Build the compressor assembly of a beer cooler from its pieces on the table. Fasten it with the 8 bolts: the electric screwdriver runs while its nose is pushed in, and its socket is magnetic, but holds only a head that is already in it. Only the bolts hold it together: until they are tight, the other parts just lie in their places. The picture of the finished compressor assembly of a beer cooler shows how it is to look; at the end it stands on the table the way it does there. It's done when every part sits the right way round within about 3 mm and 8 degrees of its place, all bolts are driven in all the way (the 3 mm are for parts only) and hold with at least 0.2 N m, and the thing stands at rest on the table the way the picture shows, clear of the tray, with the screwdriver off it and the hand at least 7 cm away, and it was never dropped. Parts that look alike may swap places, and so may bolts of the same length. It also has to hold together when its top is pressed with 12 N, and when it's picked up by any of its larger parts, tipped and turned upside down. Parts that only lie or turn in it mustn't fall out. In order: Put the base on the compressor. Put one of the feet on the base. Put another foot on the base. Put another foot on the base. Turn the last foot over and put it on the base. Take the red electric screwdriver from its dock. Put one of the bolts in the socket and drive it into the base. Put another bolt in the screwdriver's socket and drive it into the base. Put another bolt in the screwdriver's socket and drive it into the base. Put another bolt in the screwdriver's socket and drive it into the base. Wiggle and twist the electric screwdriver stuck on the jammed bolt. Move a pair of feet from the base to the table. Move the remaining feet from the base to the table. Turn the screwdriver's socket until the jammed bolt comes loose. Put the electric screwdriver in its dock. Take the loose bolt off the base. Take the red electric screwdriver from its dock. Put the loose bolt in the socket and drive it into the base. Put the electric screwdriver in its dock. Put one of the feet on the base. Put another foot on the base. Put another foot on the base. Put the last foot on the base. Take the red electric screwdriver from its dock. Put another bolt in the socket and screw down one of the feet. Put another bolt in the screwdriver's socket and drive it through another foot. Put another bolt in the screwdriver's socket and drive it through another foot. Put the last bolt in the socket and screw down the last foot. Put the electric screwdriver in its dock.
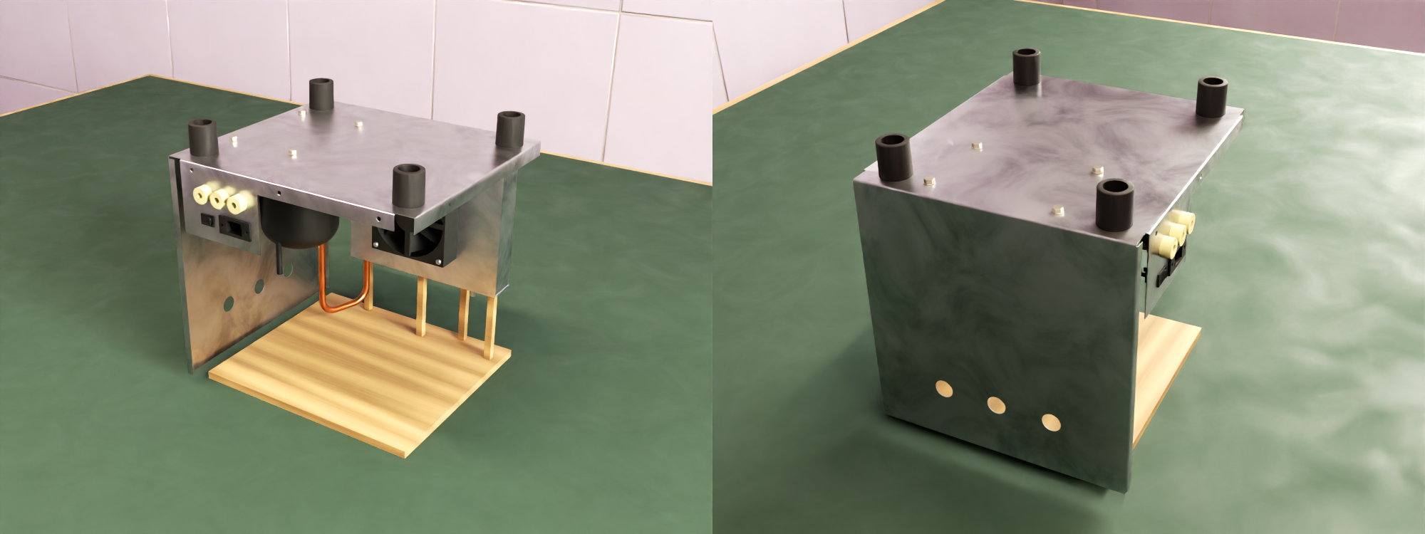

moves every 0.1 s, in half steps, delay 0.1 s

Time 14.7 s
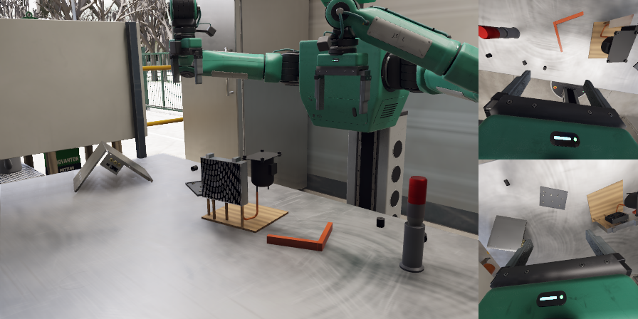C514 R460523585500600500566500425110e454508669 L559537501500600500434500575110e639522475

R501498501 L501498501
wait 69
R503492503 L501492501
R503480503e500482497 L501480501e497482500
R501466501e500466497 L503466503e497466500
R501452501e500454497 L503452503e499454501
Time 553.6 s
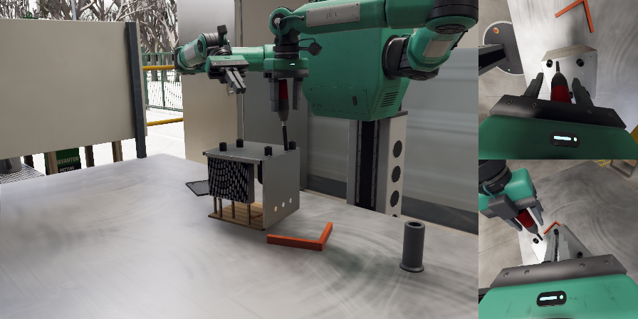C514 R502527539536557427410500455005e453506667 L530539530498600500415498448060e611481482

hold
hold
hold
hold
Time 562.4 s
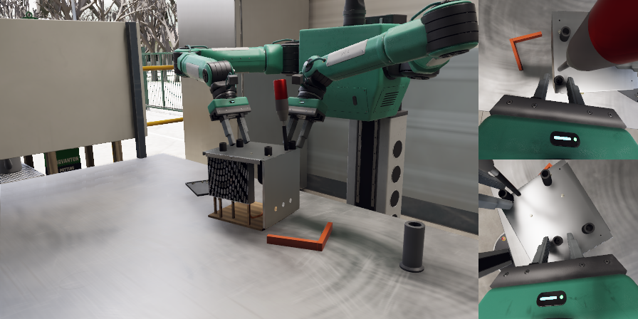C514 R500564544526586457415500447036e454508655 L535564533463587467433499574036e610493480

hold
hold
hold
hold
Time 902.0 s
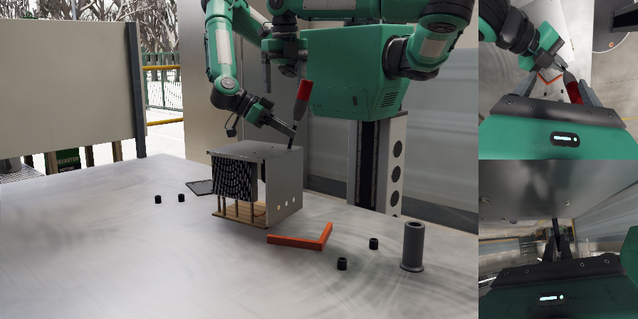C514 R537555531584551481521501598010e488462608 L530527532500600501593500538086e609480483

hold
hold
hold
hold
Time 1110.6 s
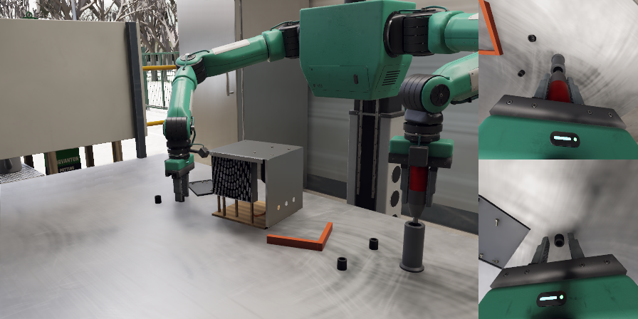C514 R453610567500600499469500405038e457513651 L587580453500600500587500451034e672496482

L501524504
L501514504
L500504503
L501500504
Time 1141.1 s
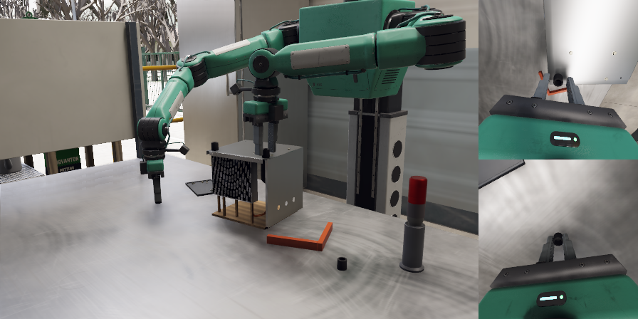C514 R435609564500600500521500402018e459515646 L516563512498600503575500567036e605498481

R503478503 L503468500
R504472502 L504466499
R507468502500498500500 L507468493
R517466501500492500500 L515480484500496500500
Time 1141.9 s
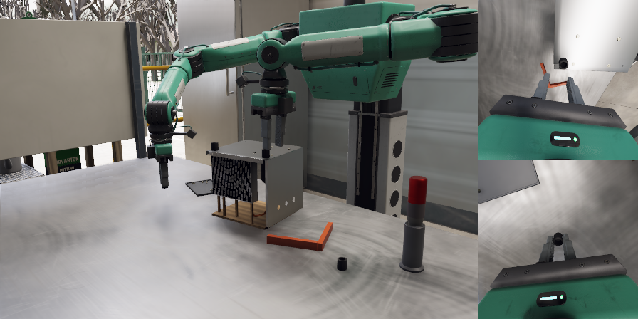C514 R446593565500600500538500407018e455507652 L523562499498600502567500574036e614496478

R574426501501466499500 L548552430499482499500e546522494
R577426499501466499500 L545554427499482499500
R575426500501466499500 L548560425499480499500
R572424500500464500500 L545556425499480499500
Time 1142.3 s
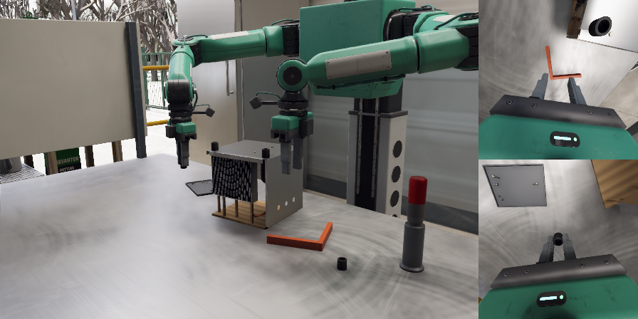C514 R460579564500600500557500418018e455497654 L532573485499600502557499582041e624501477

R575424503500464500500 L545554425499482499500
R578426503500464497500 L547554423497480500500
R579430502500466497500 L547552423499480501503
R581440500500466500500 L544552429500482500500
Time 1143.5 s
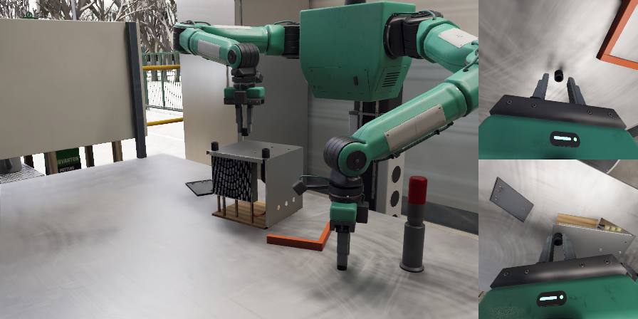C514 R504560564499600500595501468018e457487642 L551608452500600501532499595038e632514478

R503516506 L501516504
R500504503 L500504503
hold
hold
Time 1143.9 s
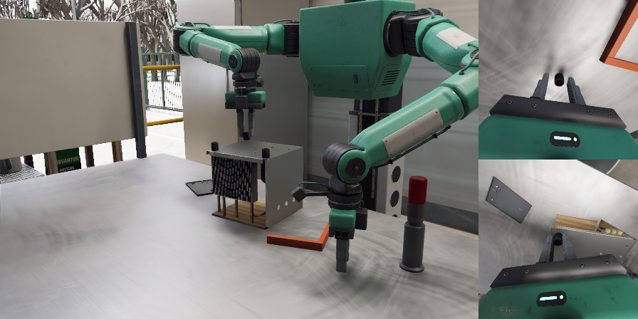C514 R505562564500600500595500468018e457488642 L551611452500600500532500595038e632516479

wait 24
R499500501
R497502500
R497502500
R499502501
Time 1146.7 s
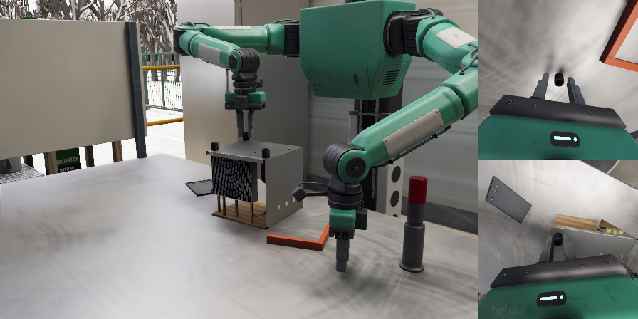C514 R504563564500600500595500468018e457489642 L551610452500600500532500595038e632516478

R500502503
hold
hold
hold
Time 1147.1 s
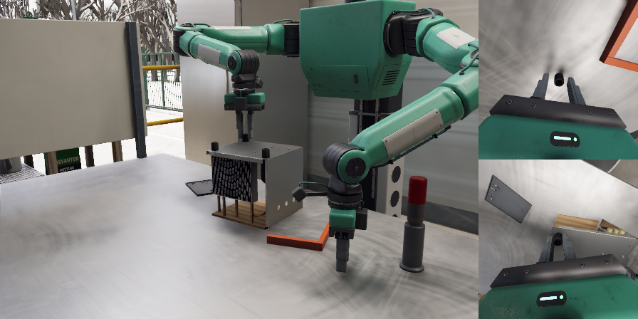C514 R504563564500600500595500468018e457489642 L551610452500600500532500595038e632516478

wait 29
L500496503
R500498503500500500518 L500494503499500501462
hold
L501496504
hold
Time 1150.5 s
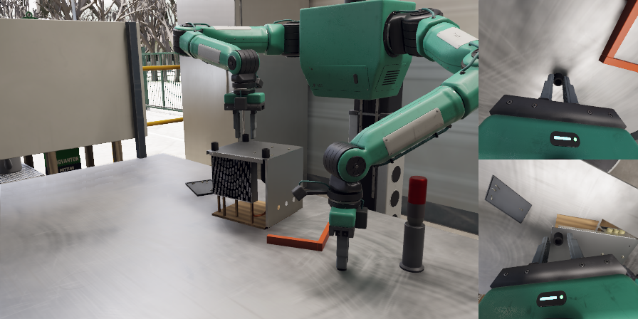C514 R504563564500600500595500468036e457489642 L551610453499600500532500595019e632515478

R501496501 L500496503
R501488501 L501490501
R501480501 L500482503
R501470504 L501478504
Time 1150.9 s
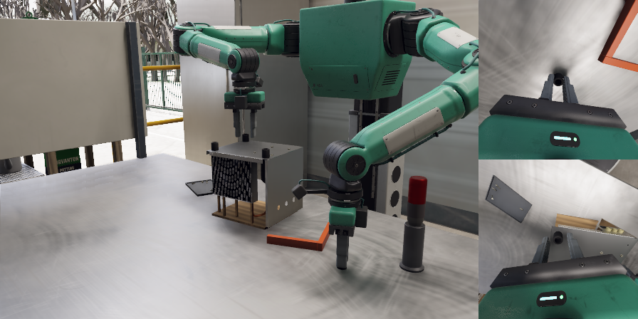C514 R504561564500600500595500468036e457488642 L551608453500600500532500595019e633515478

R498462507 L503474506
R494462511 L501468510500502500500
R485470519 L496462522500508500500
R473480532 L492458539499514499500
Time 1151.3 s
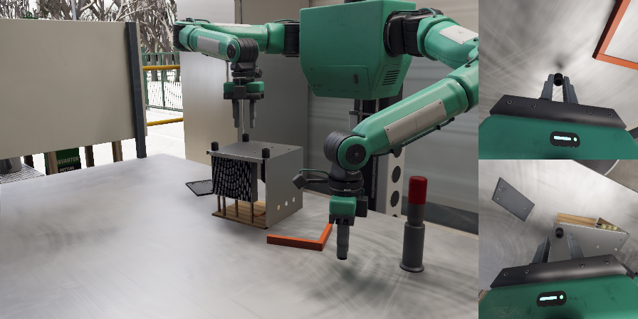C514 R502554566500600500595500468036e456484645 L551602455499600500534500594019e635512478

R459490547 L491454556499518499500
R447498564 L489446572500524500500
R441500572 L488438580501528499500
R439498576 L486432583501530499500
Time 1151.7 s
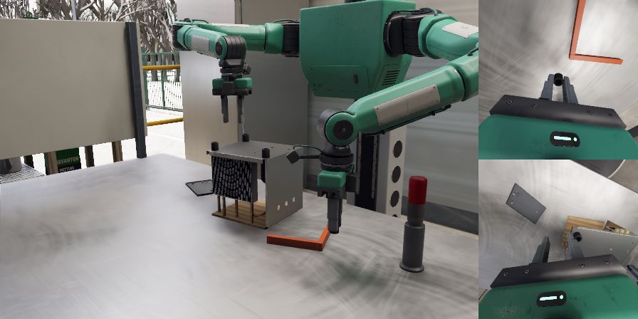C514 R492553578500600500595500468036e454484662 L549591469500600499550501587019e637507477

R436496576 L487430581501530499500e492470497
R433496576 L488428583500532500500
R439498570 L490430582500532500500
R450500561 L488432583503530500500
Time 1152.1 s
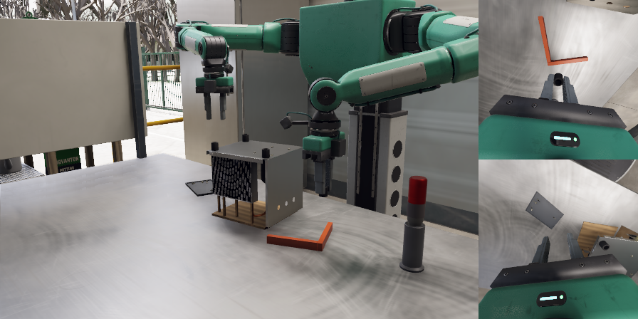C514 R478553593501600500595499468036e454485683 L546576486500600499569501573019e637501476

R461498546 L487432584503530500500
R476498530 L487434581501530499500
R486498518 L485438583501532499500e459472499
L485446586501530499500
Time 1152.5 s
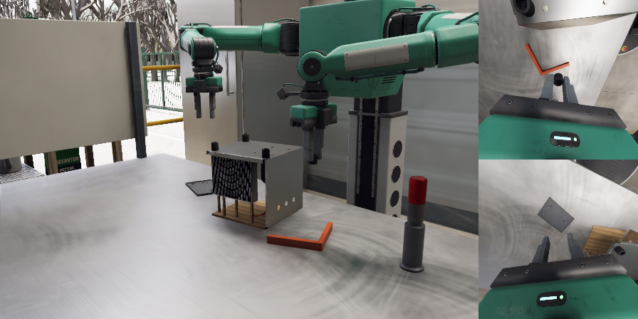C514 R472553601500600500595500468036e456486692 L543562504500600500583500555019e631496476

L487456590500530500500
L489468593500532500500
L489482593500530500500
L486496593500528500500
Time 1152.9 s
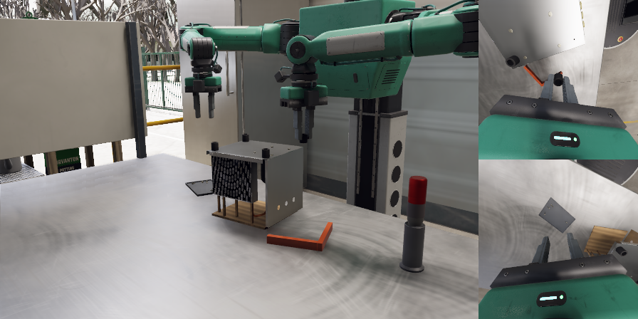C514 R471553601500600500595500468036e456486692 L540555524500600500594500535019e619494477

L487510579501522499500
L492520560503518500500
L498524542501512501500e470510508
L502524523501506501500
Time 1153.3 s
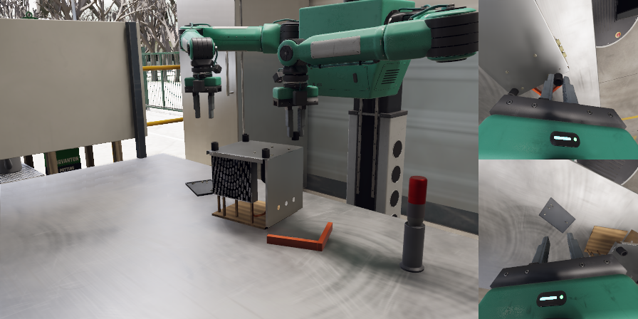C514 R471553601500600500595500468036e456486692 L537559538500600500598500521019e609496479

L500518508
L501512501500500500500
hold
L503500500
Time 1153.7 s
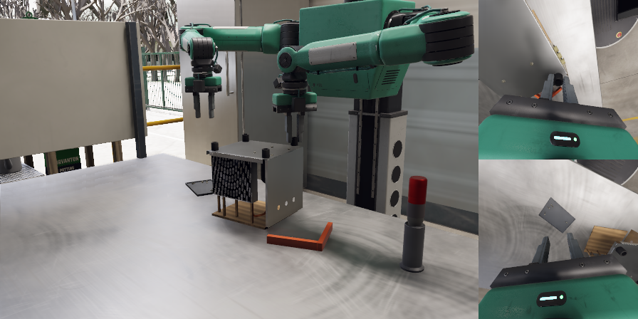C514 R471553601500600500595500468036e456486692 L537562539500600500598500520019e608497480

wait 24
L503500500
L501502499
L503504497
hold
L503502500
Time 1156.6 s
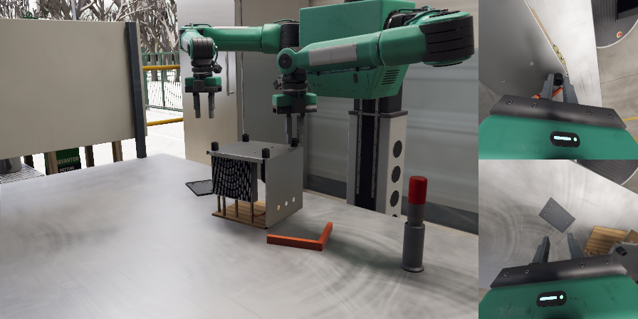C514 R471553601500600500595500468036e456486692 L537563538500600500598500520019e608498479

hold
hold
hold
hold
hold
L503498500
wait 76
L503498500500500500517
hold
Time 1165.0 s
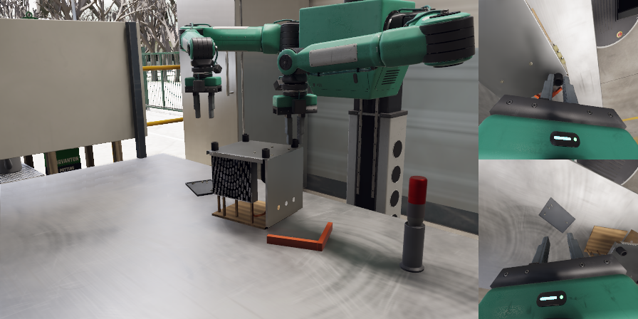C514 R471553601500600500595500468036e456486692 L537563538500600500598500520019e609498479

hold
hold
L501496501
R503502500500504500500 L503490500
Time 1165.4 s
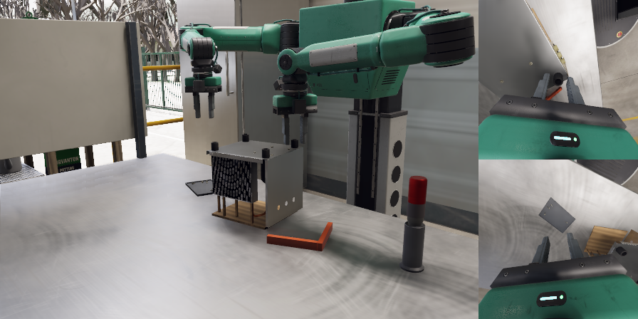C514 R471553601500600500595500468036e456486692 L537563538500600500598500520036e609498479

R503506500500510500500 L503480500
R501510499500518500500 L501470501
R503516497500524500500e499500490 L501464499
R504522496500530500500 L505464493e507480496
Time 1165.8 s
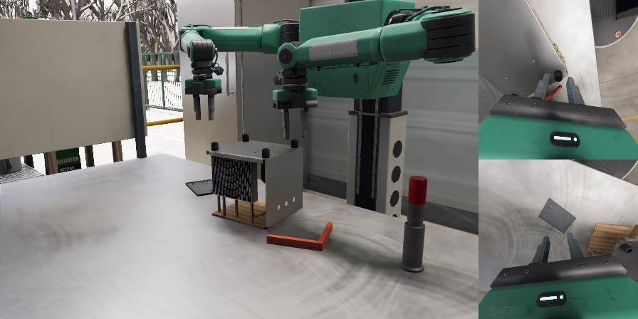C514 R471556600501600500590500457036e456486691 L537558538500600500598500520036e609496479

R503522495500536500500 L512468481500498500500
R502524493500538500500 L522476464500494500500
R503528495501538501500 L533490449500490500500
R503526495500538503500 L540496434500488500500
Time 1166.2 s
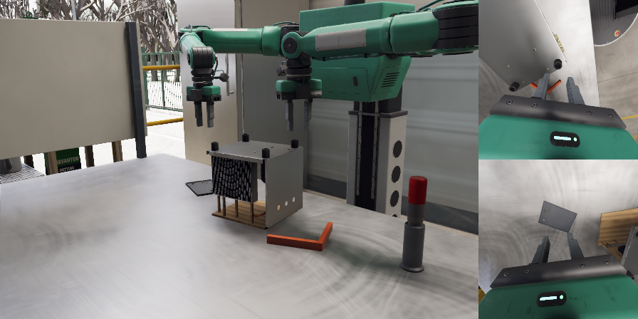C514 R471561599500600500575500434036e455488689 L541553531500600500597500525036e617492477

R504524496499536501500 L548500425500488500500
R504524496500536500500 L553504418500486500500e590498492
R503524495500538500484 L553504415500484500524
R503526495500538500500 L553502412500484500500
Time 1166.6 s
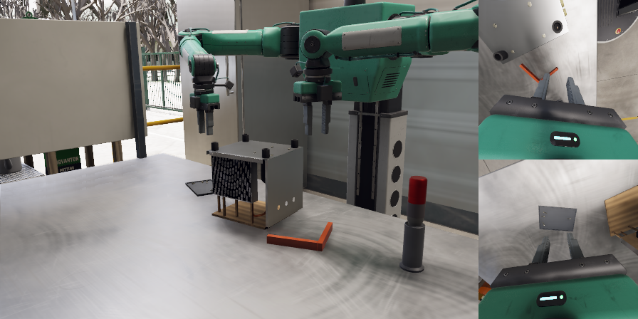C514 R472567598500600500553500415028e455492687 L551554513500600501594500535044e636492475

R503524495500538500500 L553500412500484500500
R502526496500538500500 L553500412499484499500e575494508
R500526494499538501500e499510487 L553500415499484499500
R502526493499538501500 L550500415499484501500e564498512
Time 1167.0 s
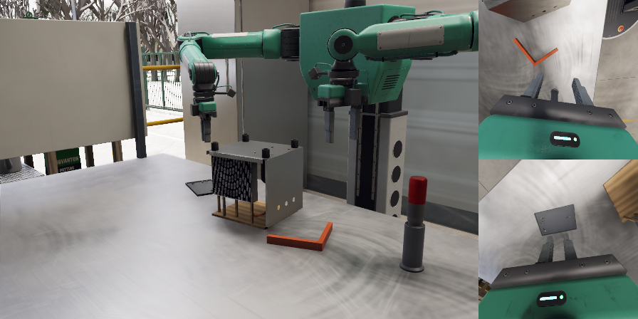C514 R472573596500600500524500403020e454495685 L564554492500600501588500547060e654491477

R503526492499538501500 L552500414499486501500
R504532496500536500500e499516484 L553504412499486499500
R502524493500536500500 L550498412499484499500
R503526497499538499500 L551502416500484500500
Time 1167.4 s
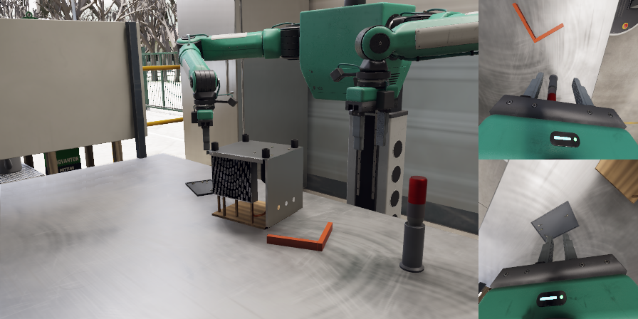C514 R472579594500600500499500400020e454497682 L573554475500600501583500555060e666490480

R503528497500538500500 L553506418500484500500
R502524496499538501500 L548508422497486500500
R502526496500538500500 L543518432497488500500
R502526496500538500500 L534528448500490500500
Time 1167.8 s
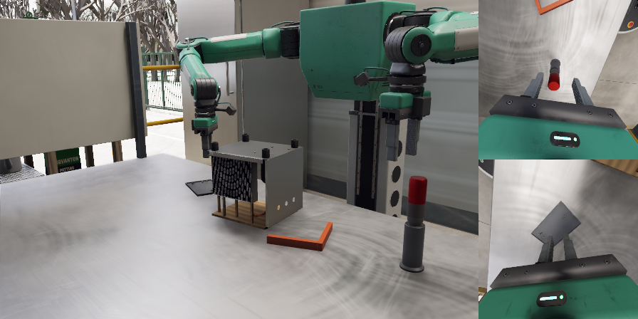C514 R473585593500600500471500404020e454501680 L584557458500600500577500564060e674492482

R502526496500538500500 L523542463500492500500
R502526496499536501500 L511556479
R500526497499536501500 L503564492
R501528499500538500500 L500566500
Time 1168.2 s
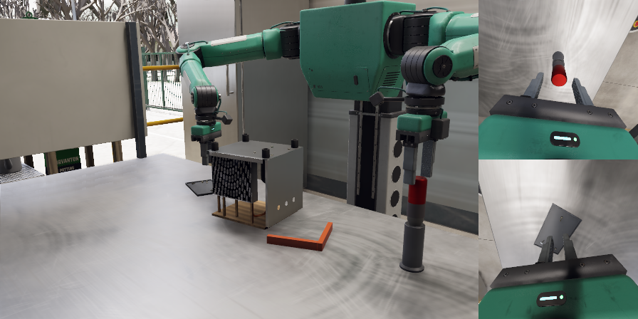C514 R473591592500600500445500416020e454505678 L587569452500600501575500566060e673495482

R501526499500538500500e502514487 L500560503
R502526496500538500500 L500552503
R502526496499536501500 L500542503
R503530497499534501500 L501532504
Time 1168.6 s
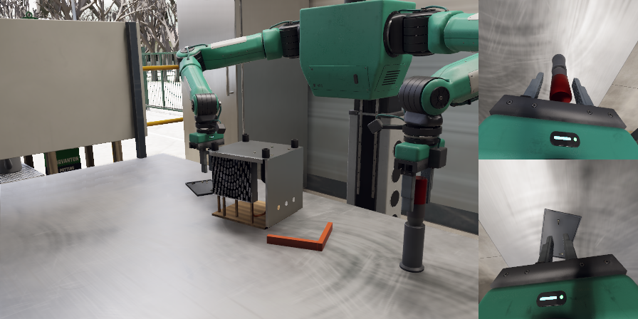C514 R473597591500600500424500435020e455509676 L587581452500600501575500566060e671497482

R500530497500530500500 L501520504
R501534499499524499500 L500510503
R500534500497516500500
R500532500500508500500 L500498503
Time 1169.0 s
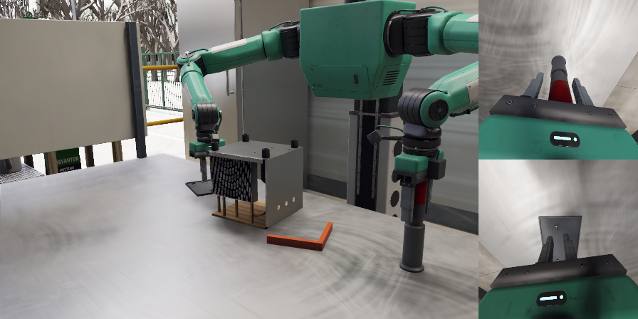C514 R473605590500600500413500451020e456514675 L587585452500600501575500566060e670498481

R500524500
R501516501 L501498501
R503508503499500501500
hold
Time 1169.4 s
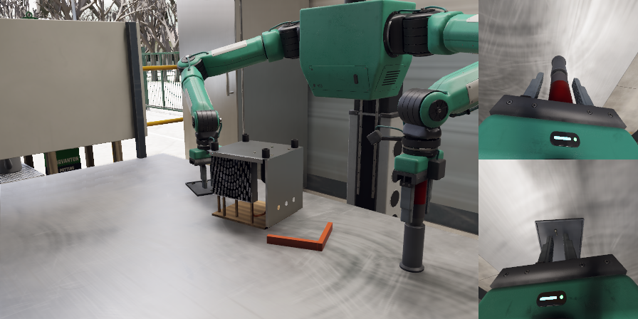C514 R473609590500600500412500452020e456516673 L587585452500600501575500566060e670498481

R500498503
hold
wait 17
L501498504
L503498506500500500460
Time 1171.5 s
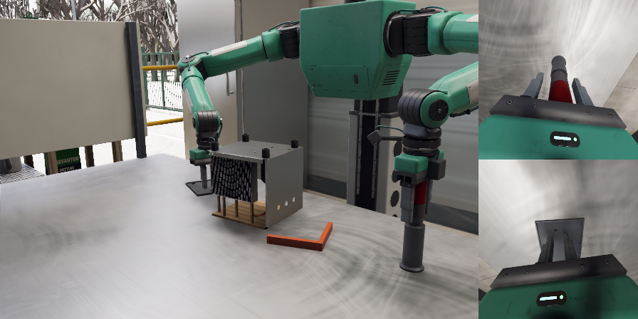C514 R473609590500600500413500452020e456516674 L587585452500600501575500566060e670498482

L504498504500500500460
L503498503500500500460
L501498501500500500490
L501496501499500499490
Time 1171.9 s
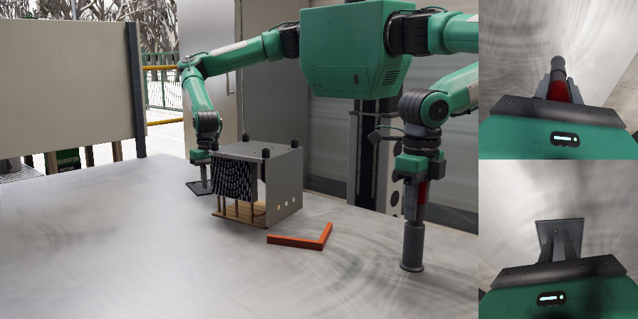C514 R473609590500600500413500452020e456516674 L587585453500600501575500566034e671498482

L501490501499500499490
L501480501
L503462503
L501446504
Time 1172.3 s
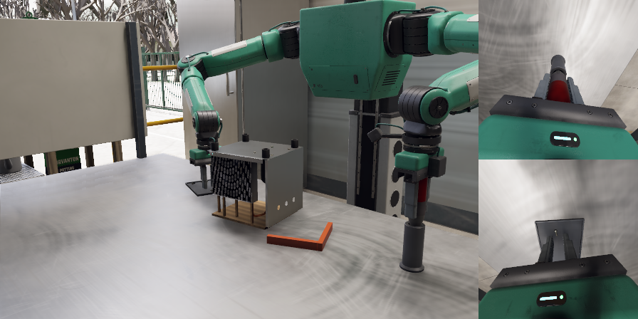C514 R473609590500600500413500452020e456516674 L587581453500600500575500566034e671498482

L498430504
L498418504
L500414503
L500418503
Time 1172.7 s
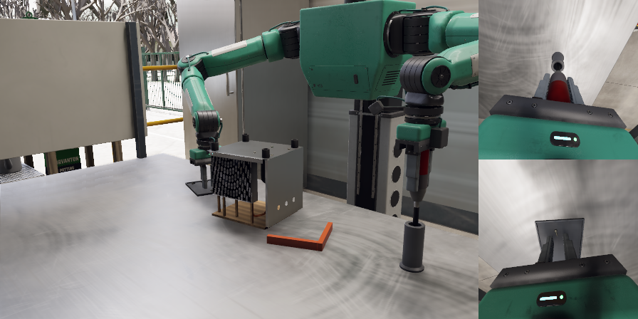C514 R473609590500600500413500452020e456516674 L587563453500600500575500566034e674494483

L495428510500502500500
L488438516500506500500
L480450531500512500500
L471456545500520500500e482486492
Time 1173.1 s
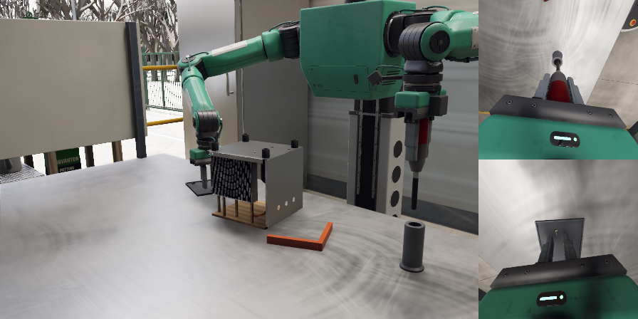C514 R473609590500600500413500452020e456516674 L585552456500600500578500563034e674492483

L461462562500526500500
L452460575500532500500
L446460583500536500500
L446458583500536500500
